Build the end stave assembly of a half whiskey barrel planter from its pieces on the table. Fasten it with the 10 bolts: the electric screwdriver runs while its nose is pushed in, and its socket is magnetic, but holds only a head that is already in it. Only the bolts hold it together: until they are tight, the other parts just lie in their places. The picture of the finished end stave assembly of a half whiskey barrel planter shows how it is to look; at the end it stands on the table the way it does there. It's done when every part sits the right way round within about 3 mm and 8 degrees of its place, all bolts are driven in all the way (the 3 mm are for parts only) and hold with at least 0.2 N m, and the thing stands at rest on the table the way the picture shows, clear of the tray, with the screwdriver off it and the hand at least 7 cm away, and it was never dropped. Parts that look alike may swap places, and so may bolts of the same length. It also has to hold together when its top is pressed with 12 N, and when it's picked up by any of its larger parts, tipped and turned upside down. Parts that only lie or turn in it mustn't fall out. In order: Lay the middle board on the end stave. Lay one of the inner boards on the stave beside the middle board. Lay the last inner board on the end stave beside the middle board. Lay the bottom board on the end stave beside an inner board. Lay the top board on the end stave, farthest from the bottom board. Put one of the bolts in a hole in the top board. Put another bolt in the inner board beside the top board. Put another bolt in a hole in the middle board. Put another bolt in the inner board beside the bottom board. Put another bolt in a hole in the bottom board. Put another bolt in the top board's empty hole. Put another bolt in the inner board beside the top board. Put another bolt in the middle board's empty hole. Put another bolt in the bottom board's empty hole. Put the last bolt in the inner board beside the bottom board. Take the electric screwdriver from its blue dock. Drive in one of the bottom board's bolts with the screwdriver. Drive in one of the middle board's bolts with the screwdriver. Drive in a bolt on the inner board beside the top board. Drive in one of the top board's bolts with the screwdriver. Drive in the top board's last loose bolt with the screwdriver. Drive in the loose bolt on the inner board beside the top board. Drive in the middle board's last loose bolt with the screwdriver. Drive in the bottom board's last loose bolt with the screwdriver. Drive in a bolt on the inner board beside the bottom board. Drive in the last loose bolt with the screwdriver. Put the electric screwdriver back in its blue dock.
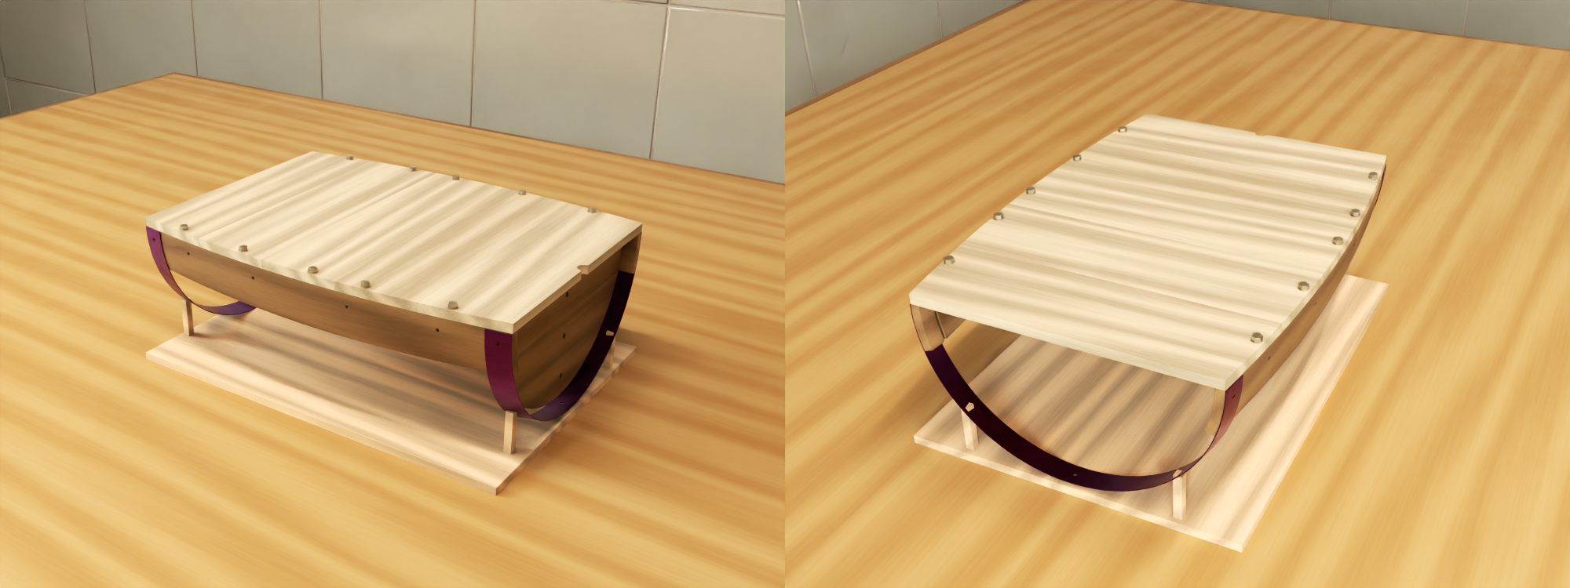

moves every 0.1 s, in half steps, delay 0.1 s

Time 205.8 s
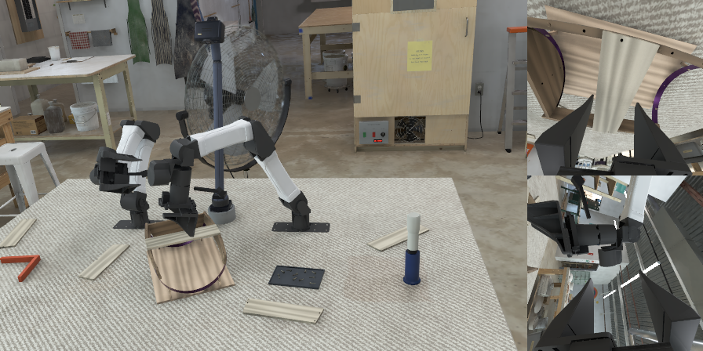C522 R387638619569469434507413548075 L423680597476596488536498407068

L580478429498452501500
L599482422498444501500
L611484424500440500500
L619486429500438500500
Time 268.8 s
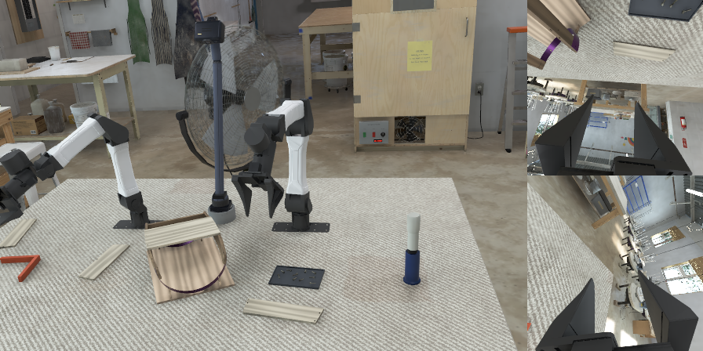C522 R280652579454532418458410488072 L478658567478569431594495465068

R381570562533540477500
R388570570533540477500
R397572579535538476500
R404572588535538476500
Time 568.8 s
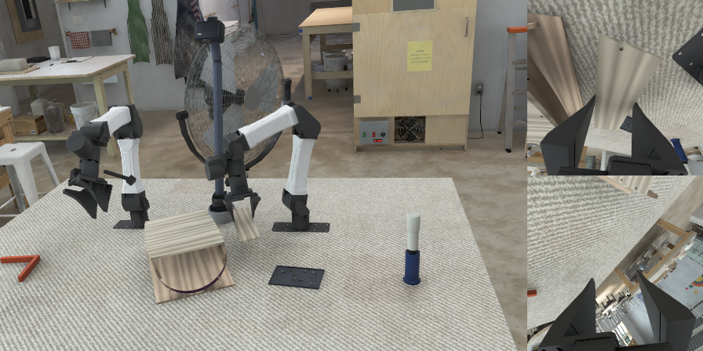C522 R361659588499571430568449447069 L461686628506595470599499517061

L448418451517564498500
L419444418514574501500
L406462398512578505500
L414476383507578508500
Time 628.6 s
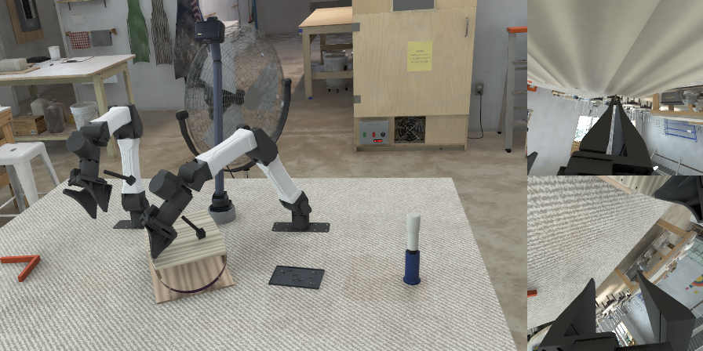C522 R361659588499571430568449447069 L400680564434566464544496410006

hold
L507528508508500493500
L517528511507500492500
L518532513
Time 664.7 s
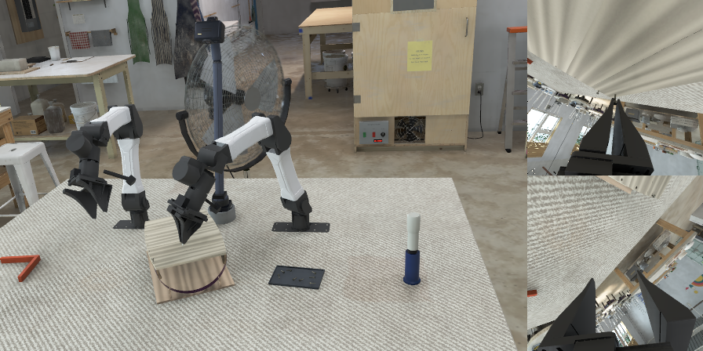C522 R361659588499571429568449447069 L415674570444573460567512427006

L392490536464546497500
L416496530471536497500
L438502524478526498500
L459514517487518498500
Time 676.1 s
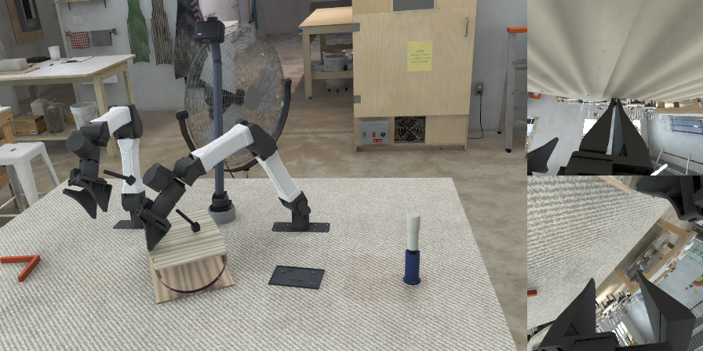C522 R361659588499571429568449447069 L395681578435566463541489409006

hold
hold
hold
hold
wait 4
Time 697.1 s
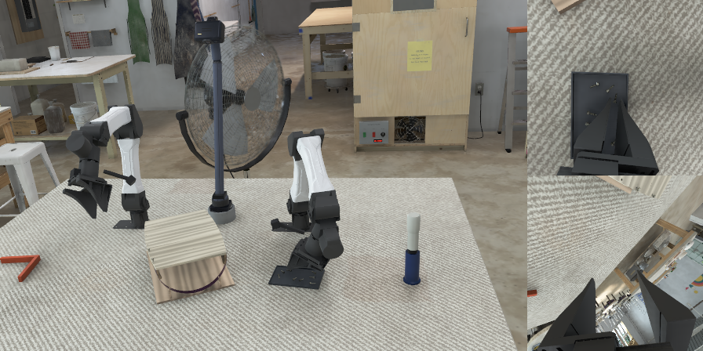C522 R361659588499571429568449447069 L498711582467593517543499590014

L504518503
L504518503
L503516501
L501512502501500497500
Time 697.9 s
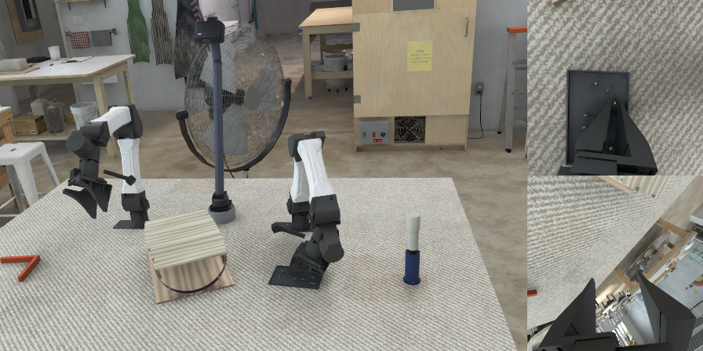C522 R361659588499571429568449447069 L498713583468593517543499590011

L502504499499500498497
hold
L502502499499500498497
hold
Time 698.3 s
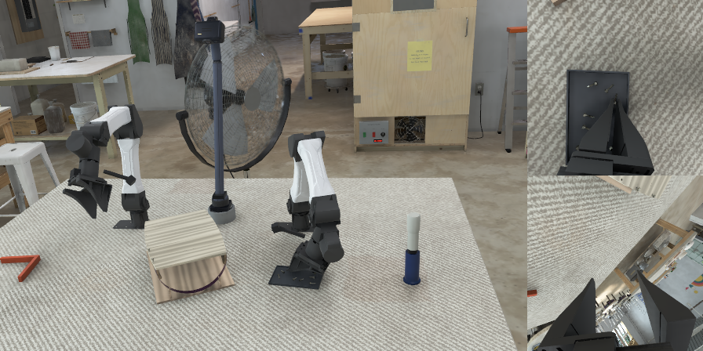C522 R361659588499571429568449447069 L498713583468593517543499590006

hold
L502502499499500498506
hold
hold
hold
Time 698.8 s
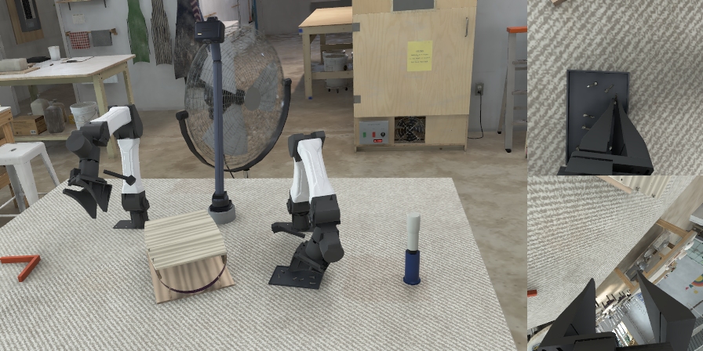C522 R361659588499571429568449447069 L498713583468593517543499590006

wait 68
L499486498497502499500
L494468497497506499500
L479446486487522498500
L460430472474540498500
L439416463461558496500
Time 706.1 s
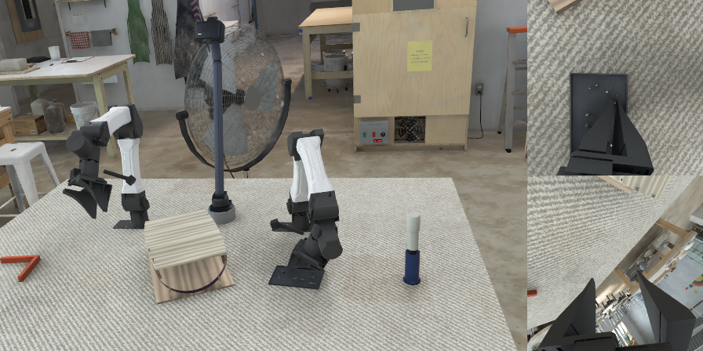C522 R361659588499571429568449447069 L496708582469594516549501587006

L426404460455570497500
L417398468452576496500
L412396477452578499500
L409396488452576499500
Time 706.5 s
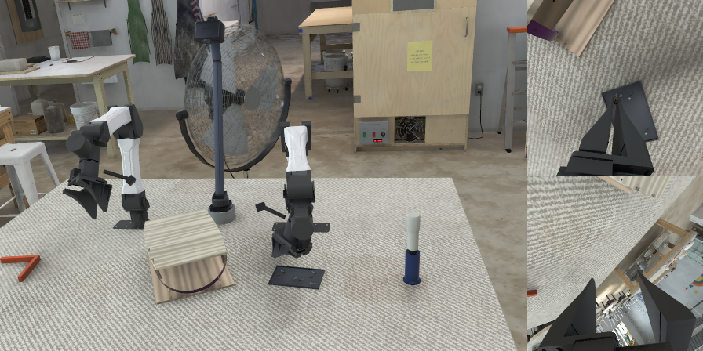C522 R361659588499571429568449447069 L483693575474597502579520558006

L408396498453574501500
L405396508454572500500
L404400516454570500500
L395430507454570502500
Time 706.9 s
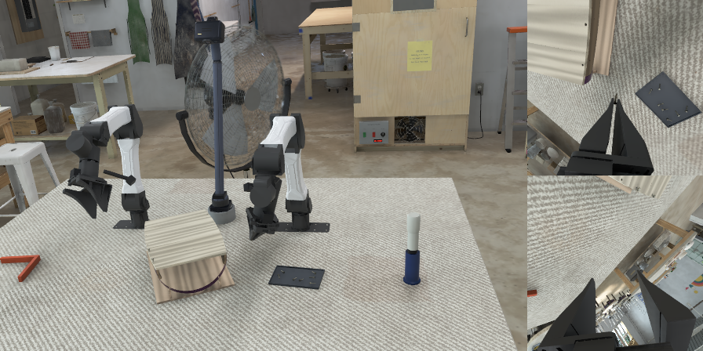C522 R361659588499571429568449447069 L467676574471595487595530511006

L382466491454568502500
L370498486454566504500
L363514490457564505500
L360518498459562504500
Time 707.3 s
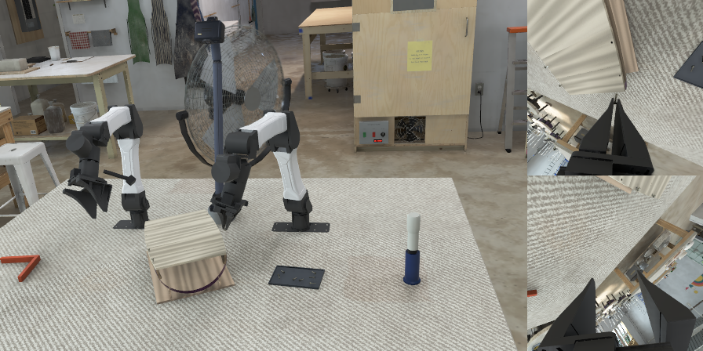C522 R361659588499571429568449447069 L447671574462589476590529466006

L356518507460560506500
L358514520460558506500
L360510528461554508500
L366506538462552509500
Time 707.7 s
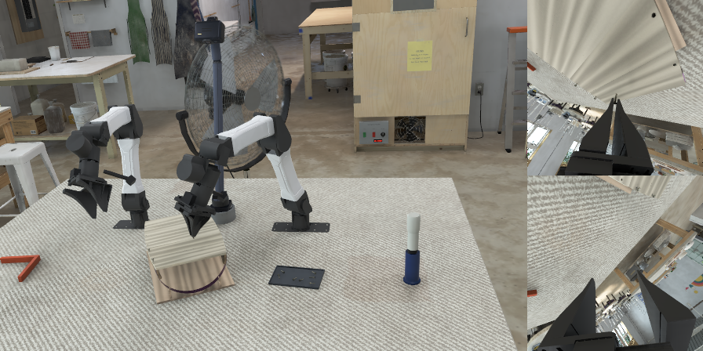C522 R361659588499571429568449447069 L422673575449581471570519431006

L370506545465550510500
L383506548467544511500
L396506547471538509500
L422508540479530507500
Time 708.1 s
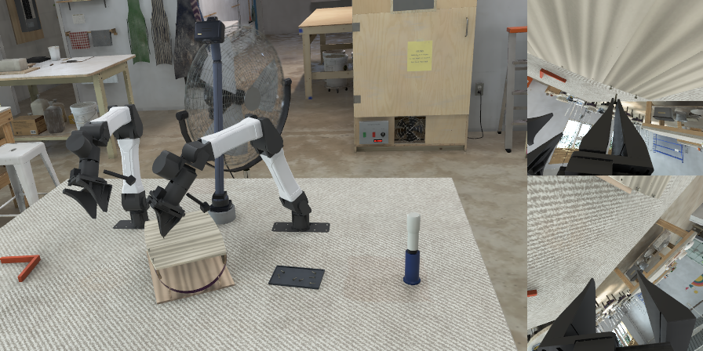C522 R361659588499571429568449447069 L401673582435570471547506412006

L444512530484522504500
L466520521
L483524511496506500500
L493526504
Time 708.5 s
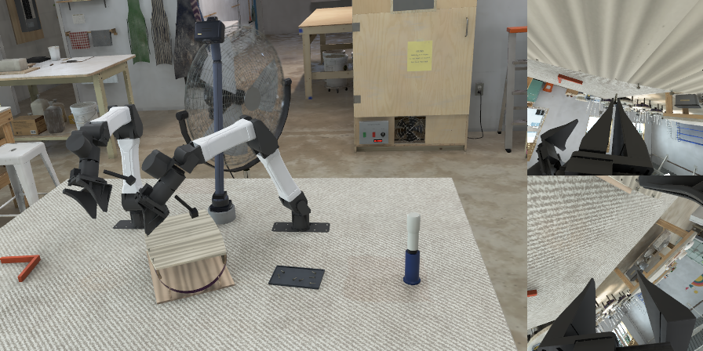C522 R361659588499571429568449447069 L391674587430566473536500407006

L498530501
L498524501
hold
hold
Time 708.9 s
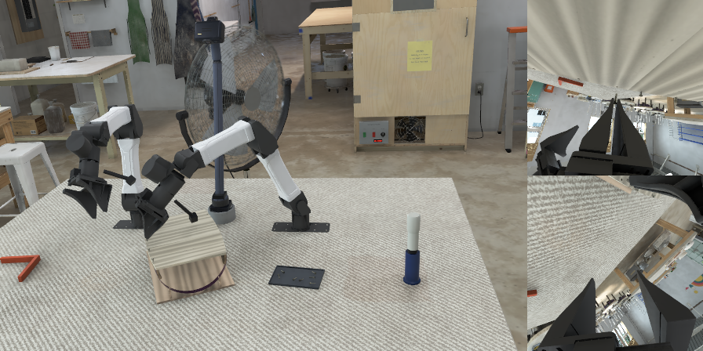C522 R361659588499571429568449447069 L391677588430566473536500407006

hold
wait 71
L500504500492502498500
L501504502485502497500
L502506504485502497500
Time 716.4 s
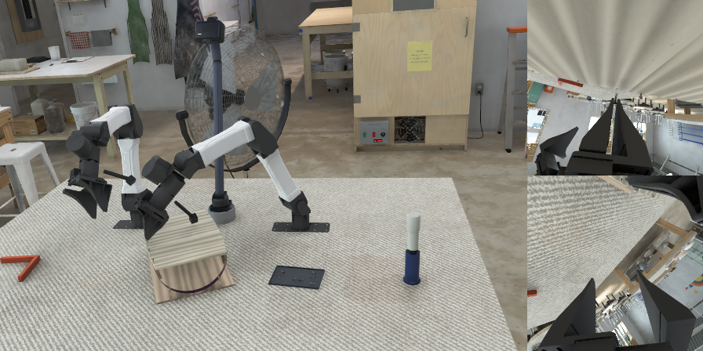C522 R361659588499571429568449447069 L391678588430565472535497406006

L502506504489502497500
L501506502
L503508501499500498500
L504514503503500496500
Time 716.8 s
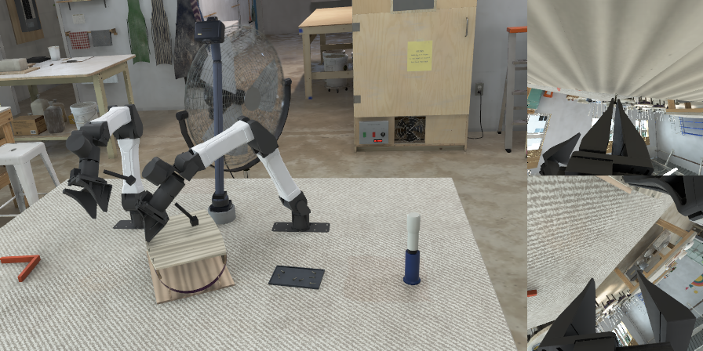C522 R361659588499571429568449447069 L391679588431565469534492406006

L500518504503500494500
L500520504
L501520502503500494500
hold
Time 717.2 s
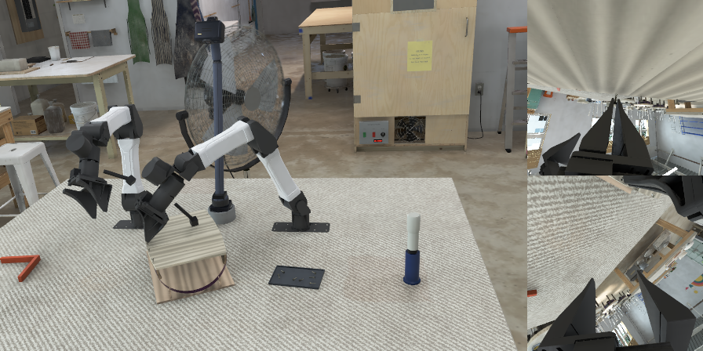C522 R361659588499571429568449447069 L391680588431565469534492406006

L499520503
L507524505504500491500
L517530507506500490500
L519532510506500490500
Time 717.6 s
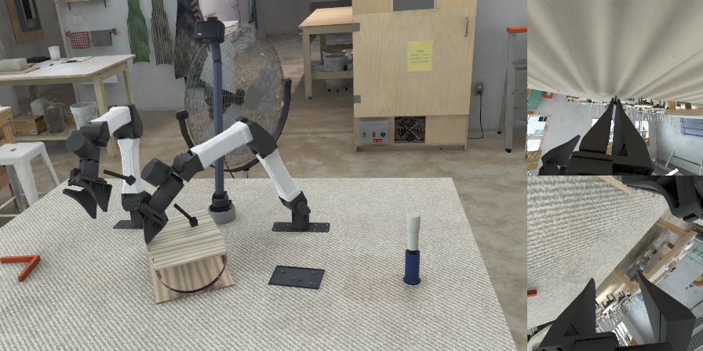C522 R361659588499571429568449447069 L391680588431566469534492406006

L518532513
hold
hold
hold
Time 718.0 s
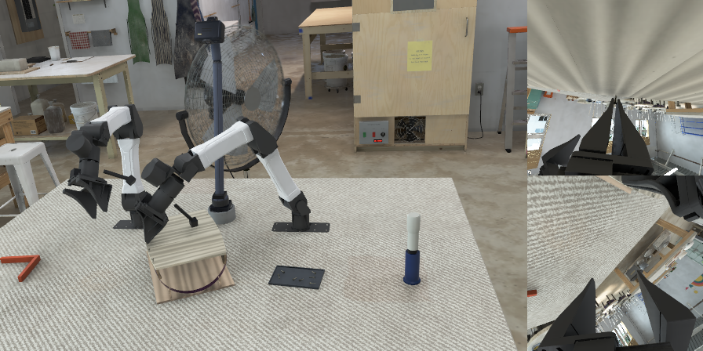C522 R361659588499571429568449447069 L391680588431565469534492406006

hold
hold
hold
hold
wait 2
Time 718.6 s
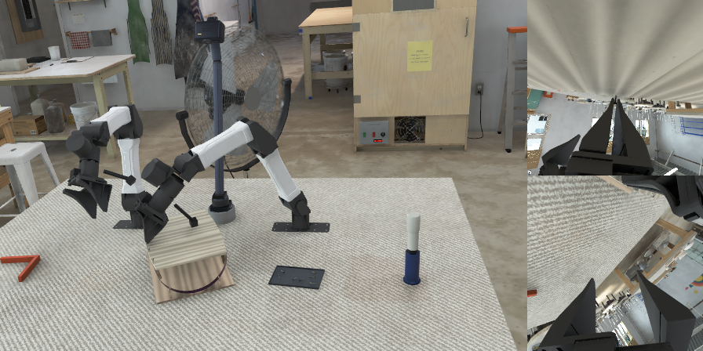C522 R361659588499571429568449447069 L391680588431565469534492406006

hold
hold
hold
hold
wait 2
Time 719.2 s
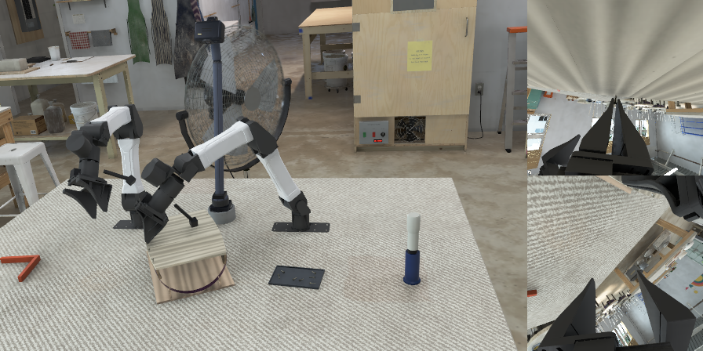C522 R361659588499571429568449447069 L391680588431565469534492406006

hold
hold
hold
hold
hold
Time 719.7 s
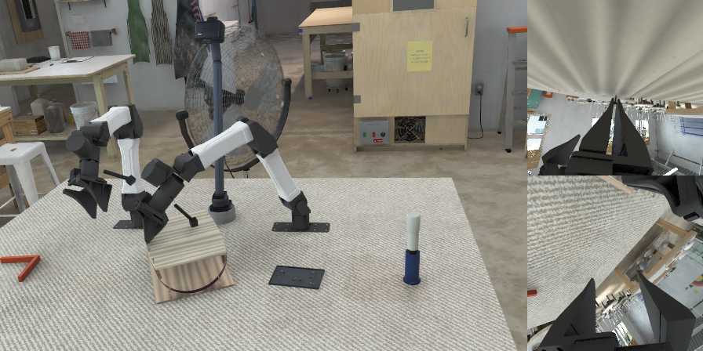C522 R361659588499571429568449447069 L391680588431565469534492406006

hold
hold
hold
hold
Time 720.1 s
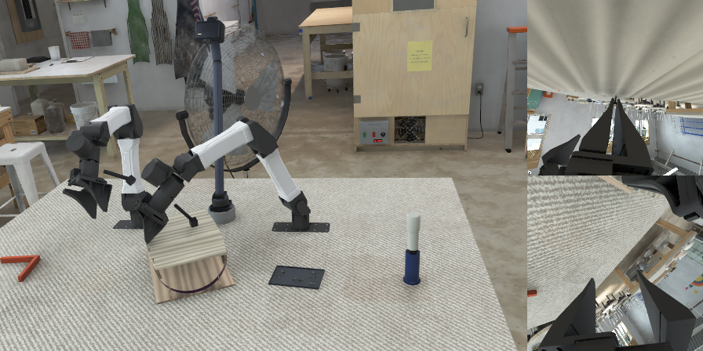C522 R361659588499571429568449447069 L391680588431565469534492406006

hold
hold
hold
hold
hold
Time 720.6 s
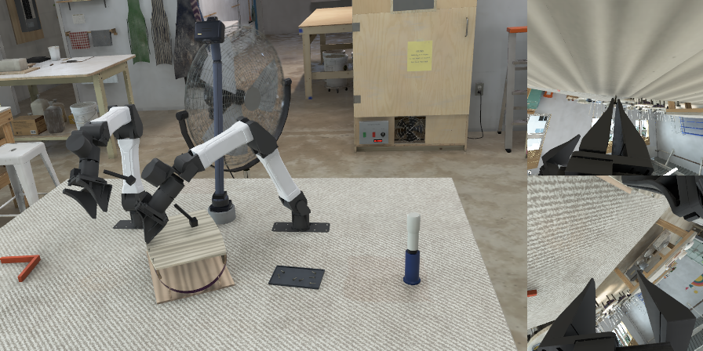C522 R361659588499571429568449447069 L391680588431565469534492406006

hold
hold
hold
hold
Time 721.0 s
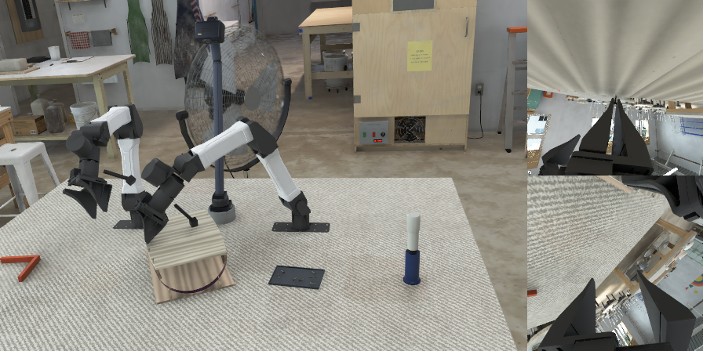C522 R361659588499571429568449447069 L391680588431565469534492406006

L516528509505500488514
L511516503503500494508
L505502497501500497500
L500498500500502500497
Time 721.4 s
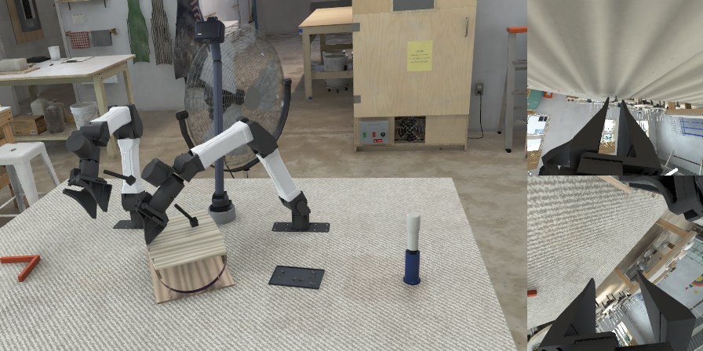C522 R361659588499571429568449447069 L391680588431566469534492406014

hold
L500500500500500500497
hold
hold
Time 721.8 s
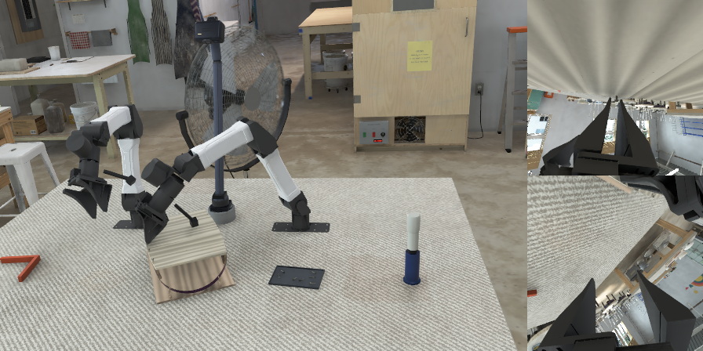C522 R361659588499571429568449447069 L391680588431566469534492406014

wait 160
L502498499
L507496501
L514494504501500497500
L516480505500500500500
L516466500500498500500
L529464487504492500500
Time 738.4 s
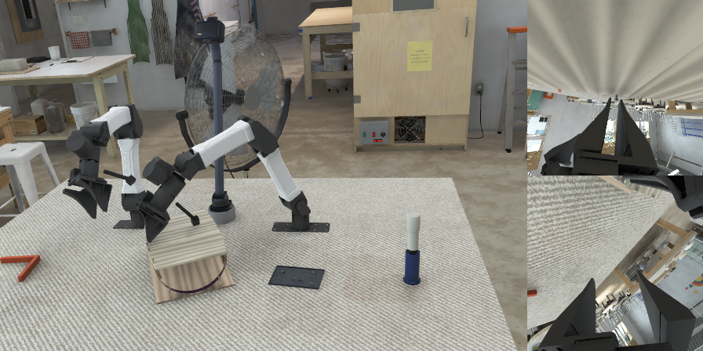C522 R361659588499571429568449447069 L393678588431566469534492406014

L548472472512484496500
L577482454519472494500
L600490441525462491500
L615492440528456489500
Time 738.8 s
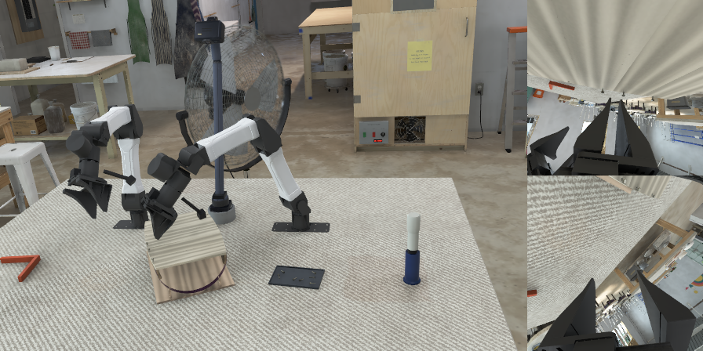C522 R361659588499571429568449447069 L404676581439572467547499412014

L620490444531452490500
L626490455534450491500
L628488463534448491500
L632488472536448492500
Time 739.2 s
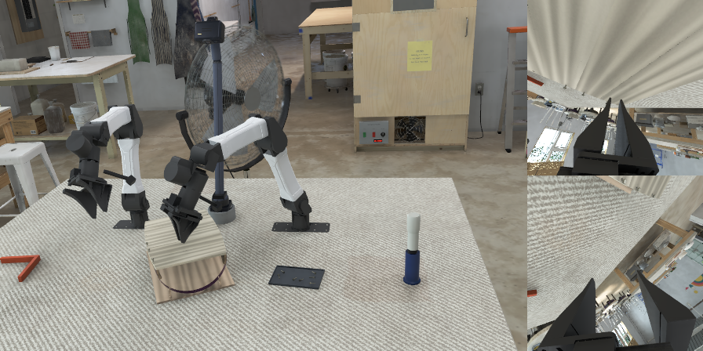C522 R361659588499571429568449447069 L426676572455582466571510430014

L634484478536446492500
L638480487536444494500
L640476495536442494500
L638480507537440493500
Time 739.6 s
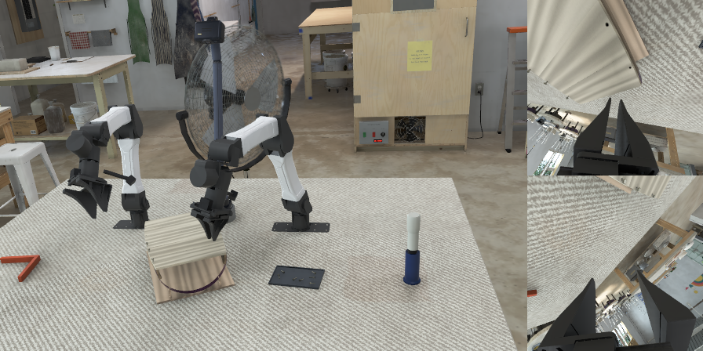C522 R361659588499571429568449447069 L449674569469591473590518460014

L631486515538438495500
L619518522544440492500
L604552521549446489500
L591584521553450485500
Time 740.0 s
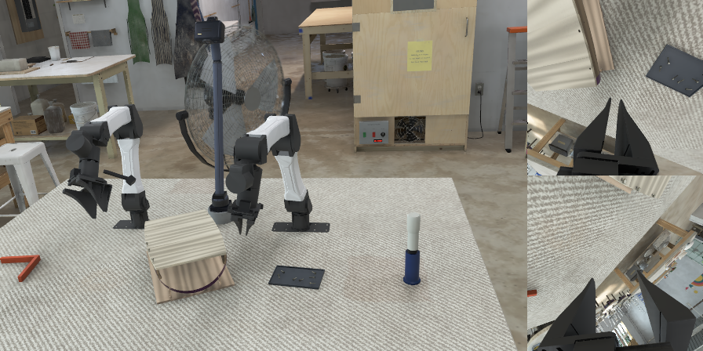C522 R361659588499571429568449447069 L470676571482598487598518498014

L584602525557452483500
L581606531557452483500
L577598538556454486500
L567584539550458487500
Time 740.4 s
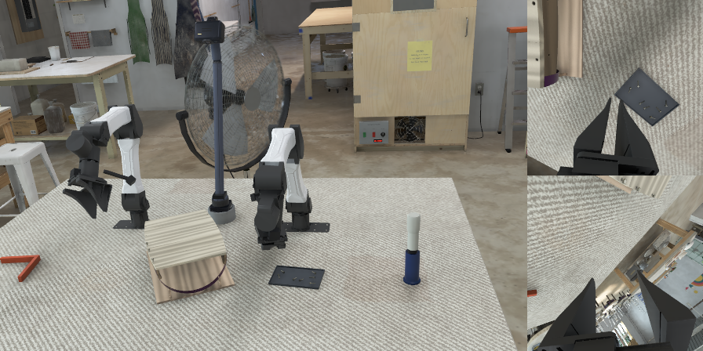C522 R361659588499571429568449447069 L484693576491598516596504529014

L556570540543464488500
L540556533532472492500
L526546522522480495500
L516540512
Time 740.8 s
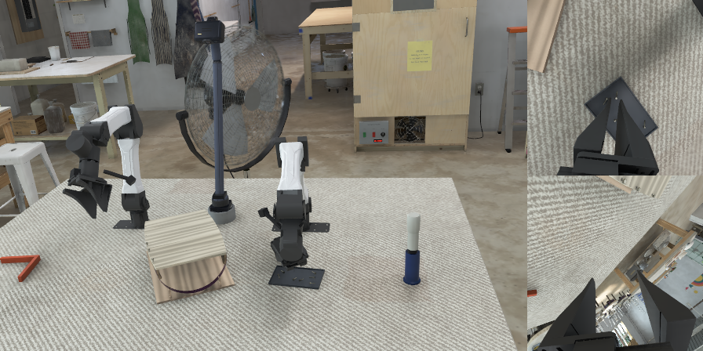C522 R361659588499571429568449447069 L492703581491594534589492545014

L508538507
L505534504
L502530504
L501522502502498499500
